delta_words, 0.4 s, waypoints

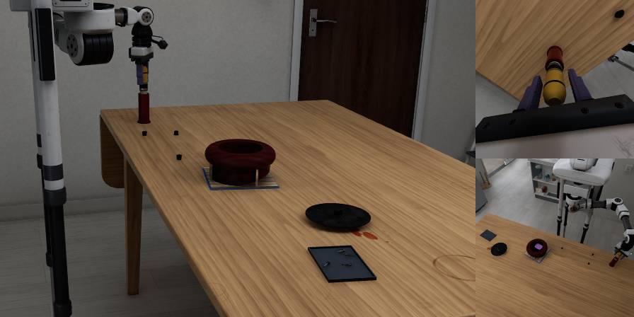R -325 432 2341, 0 100 1, -19 1 -98, 46. Base. Camera 1347, 1 29 96, 100 -3 0

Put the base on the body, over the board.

R up 95 away 1 tipaway 0 B500500500
